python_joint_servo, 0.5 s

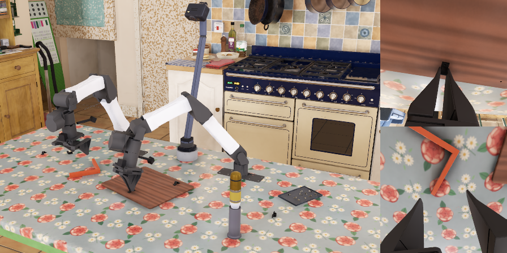R joints 1 30 68 87 90 0, 398 -294 880, -9 -1 -100, -2 100 -1, 75. L joints 41 40 72 49 99 25, 428 -9 785, 34 -9 -94, 25 97 0, 11. Camera 1764 1012 1600, -83 -47 -32, -49 87 -1
right.servo_j([0.020, 0.525, 1.182, 1.521, 1.577, -0.002])
right.gripper.move(0.075)
left.servo_j([0.717, 0.701, 1.257, 0.858, 1.731, 0.435])
left.gripper.move(0.011)

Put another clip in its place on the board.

left.servo_j([0.717, 0.703, 1.252, 0.860, 1.731, 0.432])
left.gripper.move(0.022)
